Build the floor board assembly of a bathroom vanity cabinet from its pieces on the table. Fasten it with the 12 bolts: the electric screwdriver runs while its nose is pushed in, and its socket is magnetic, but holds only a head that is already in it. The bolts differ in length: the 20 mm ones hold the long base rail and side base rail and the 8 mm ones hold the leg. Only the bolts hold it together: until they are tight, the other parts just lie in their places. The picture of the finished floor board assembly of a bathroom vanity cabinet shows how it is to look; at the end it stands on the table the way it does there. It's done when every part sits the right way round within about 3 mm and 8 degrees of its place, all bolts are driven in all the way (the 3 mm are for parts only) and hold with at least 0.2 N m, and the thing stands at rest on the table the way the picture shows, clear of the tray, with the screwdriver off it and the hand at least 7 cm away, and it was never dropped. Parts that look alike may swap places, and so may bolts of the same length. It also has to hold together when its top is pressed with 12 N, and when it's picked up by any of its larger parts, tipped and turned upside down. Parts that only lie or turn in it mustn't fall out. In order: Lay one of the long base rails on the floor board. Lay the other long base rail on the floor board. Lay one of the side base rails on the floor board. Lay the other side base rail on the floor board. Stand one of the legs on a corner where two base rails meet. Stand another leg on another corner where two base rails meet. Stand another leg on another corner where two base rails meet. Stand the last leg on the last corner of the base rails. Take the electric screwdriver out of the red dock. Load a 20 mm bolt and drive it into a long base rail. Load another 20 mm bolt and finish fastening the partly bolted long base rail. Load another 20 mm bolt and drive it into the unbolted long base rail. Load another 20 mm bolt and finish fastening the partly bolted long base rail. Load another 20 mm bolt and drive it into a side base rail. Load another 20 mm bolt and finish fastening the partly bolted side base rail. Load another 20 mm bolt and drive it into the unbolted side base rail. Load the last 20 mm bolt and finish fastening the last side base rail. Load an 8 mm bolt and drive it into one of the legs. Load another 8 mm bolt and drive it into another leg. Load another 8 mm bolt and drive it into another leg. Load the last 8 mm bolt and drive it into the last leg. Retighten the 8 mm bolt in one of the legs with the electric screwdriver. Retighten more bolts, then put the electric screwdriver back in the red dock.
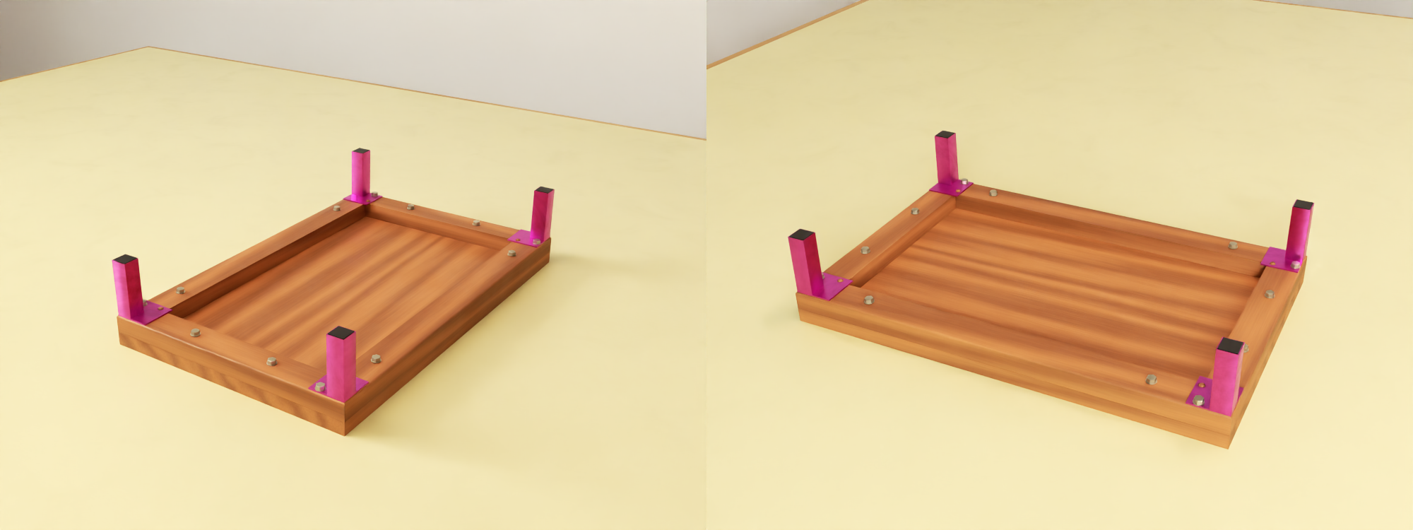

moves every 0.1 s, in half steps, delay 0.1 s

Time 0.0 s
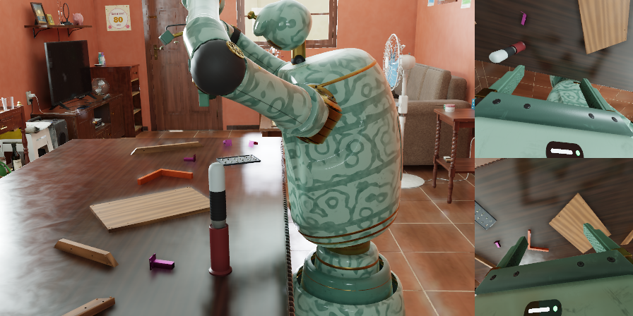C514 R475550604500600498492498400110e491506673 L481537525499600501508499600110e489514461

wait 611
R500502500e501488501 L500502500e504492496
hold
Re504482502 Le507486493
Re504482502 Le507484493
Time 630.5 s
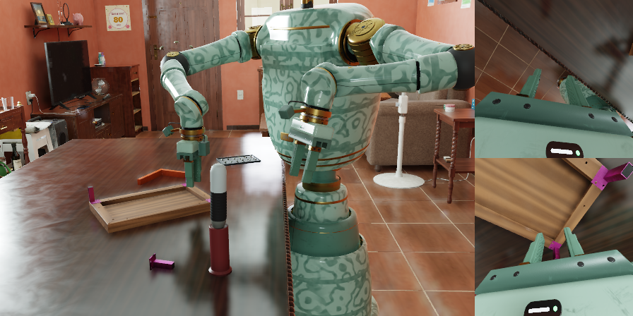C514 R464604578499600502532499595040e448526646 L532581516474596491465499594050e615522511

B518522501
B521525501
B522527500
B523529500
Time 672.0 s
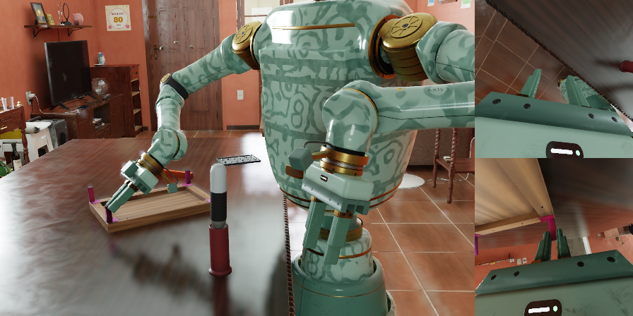C514 R415605537433563460550498413012e450541624 L527582421474596491464499593050e610521416

R501506501
R499508499
R497510500
R500500500
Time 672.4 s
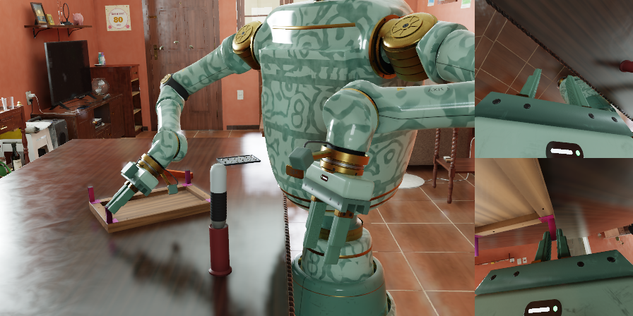C514 R415606537433562460550499413012e450541624 L527582421474596491464499593050e610521416

hold
hold
hold
hold
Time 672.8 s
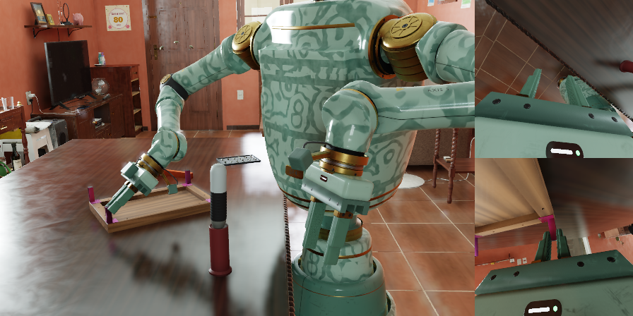C514 R415606537433563460550498413012e450541624 L527582421474596491464499593050e610521416

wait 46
R499500501500500500515
hold
hold
hold
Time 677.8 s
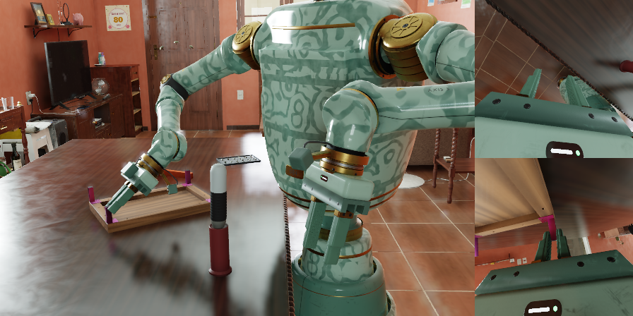C514 R415606537433563460550498413012e450541624 L527582421474596491464499593050e610521416

hold
hold
R501496499
R501492499
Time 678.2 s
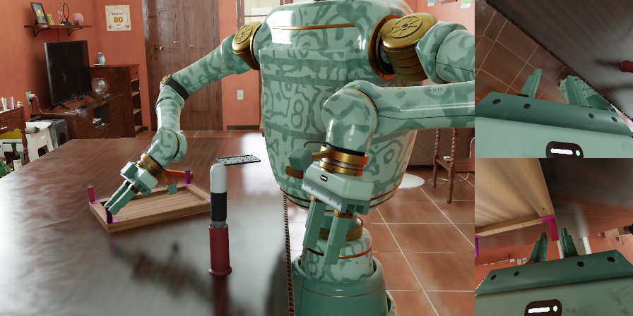C514 R414606538433563460550498413027e450541624 L527582421474596491464499593050e610521416

R501482501500500500507
R501468501
R501456501500500500512
R501446501
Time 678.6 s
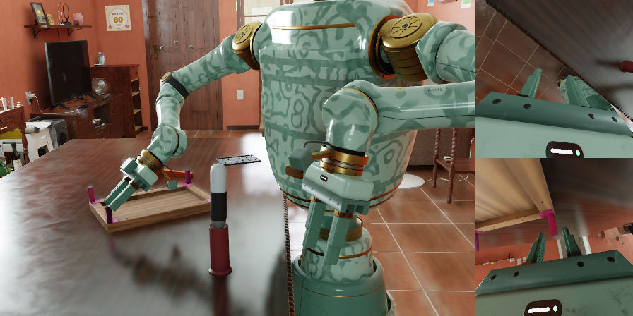C514 R415602538433563460550499413034e450539625 L527582421474596491464499593050e610521416

R501448501500500500504
R500462500
R499478501
R500492500
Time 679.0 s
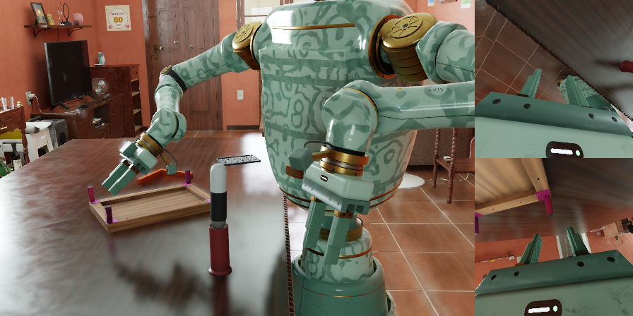C514 R415592538433563460550499413050e449535628 L527582421474596491464499593050e610521416

hold
hold
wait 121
R500498500 L500498500
R499486499e511508503 L500486500
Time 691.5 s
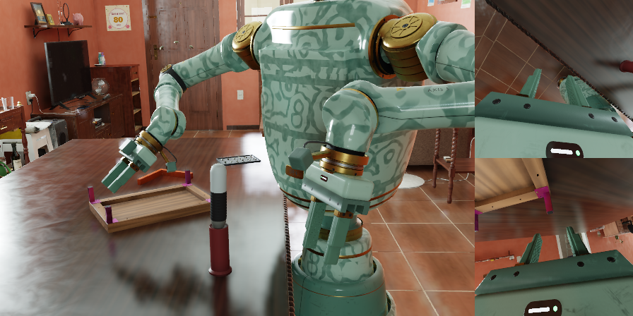C514 R415591538433563460550499413050e449535628 L527582421474596491464499593050e610521416

R500468497499500501500e528510510 L501470501
R503456500e538506512 L501456501
R501454501e541504509 L501454501
R500462500e542510505 L501460501e504482510
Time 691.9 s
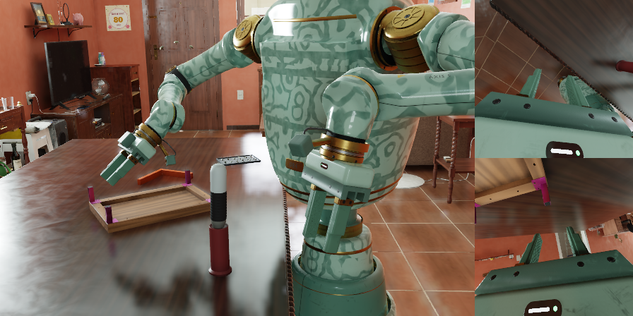C514 R415585537433562460550498414050e454536629 L527575421474596491464499593050e610516417

R499474501e544524501 L500472500
Re540536499
L500500500
R500500500500502500500
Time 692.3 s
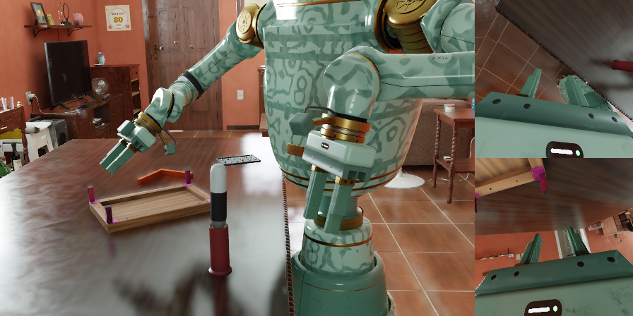C514 R415580537433563460550498414050e463540630 L527570421474596491464499593050e611513418

R500498500
R500498500500500500500
R500498500
hold
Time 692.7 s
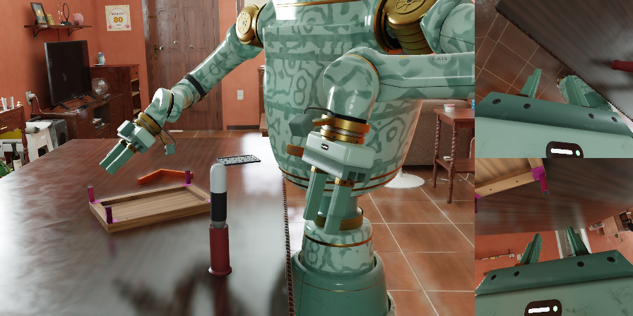C514 R415580537433563460550498413050e463541630 L527570421474596491464499593050e611513418

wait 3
L500498503
L495496507500506500500
L491494514499514499505
L485492528497526497500
